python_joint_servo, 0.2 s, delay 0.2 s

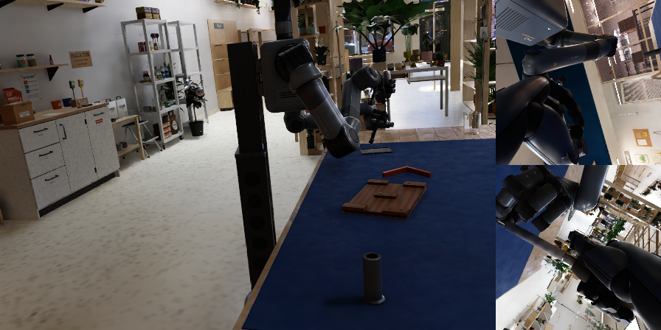R joints 22 16 -57 124 -4 -51 -54, 488 141 345, 95 19 -26, -22 97 -10, 0, tips 68 95 79, 23 31 74, 6 27 63, -12 25 62. L joints -6 18 8 101 124 -91 -145, 445 130 218, 57 -82 -6, 69 52 -51, 0, tips 18 -40 107, 24 -52 109, 6 -44 68, -13 -41 60. Torso joints 727. Base. Camera 38 -1691 576, -10 96 -25, 99 7 -11
right.servo_j([0.391, 0.272, -0.998, 2.167, -0.066, -0.898, -0.944])
right.gripper.move(0.000)
right.move_thumb(0.068, 0.095, 0.079)
right.move_index(0.023, 0.031, 0.074)
right.move_middle(0.006, 0.027, 0.063)
right.move_ring(-0.012, 0.025, 0.062)
left.servo_j([-0.110, 0.310, 0.141, 1.770, 2.160, -1.596, -2.530])
left.gripper.move(0.000)
left.move_thumb(0.018, -0.040, 0.107)
left.move_index(0.024, -0.052, 0.109)
left.move_middle(0.006, -0.044, 0.068)
left.move_ring(-0.013, -0.041, 0.060)
torso.move(0.727)
base.move(0.000, 0.000, 0.000)

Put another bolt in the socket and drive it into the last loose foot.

right.servo_j([0.424, 0.322, -0.988, 2.186, 0.047, -0.860, -0.980])
right.move_thumb(0.067, 0.095, 0.079)
right.move_index(0.023, 0.031, 0.068)
right.move_middle(0.006, 0.031, 0.060)
right.move_ring(-0.012, 0.028, 0.055)
left.servo_j([-0.111, 0.310, 0.141, 1.772, 2.160, -1.596, -2.530])
left.move_thumb(0.019, -0.044, 0.105)
left.move_index(0.024, -0.050, 0.108)
